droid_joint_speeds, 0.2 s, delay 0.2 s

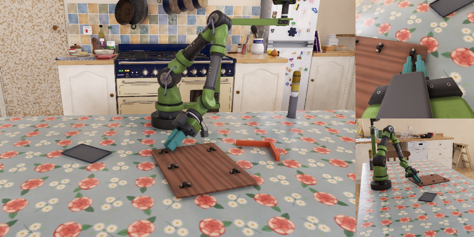R joints -65 39 -36 142 -90 37 160, 315 -20 28, 45 -66 -60, -83 -56 0, 13. Camera 1259 -83 433, -95 9 -31, 9 100 1

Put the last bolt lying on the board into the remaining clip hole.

[0.00, 0.00, 0.00, 0.00, 0.00, 0.00, 0.00, 1.00]
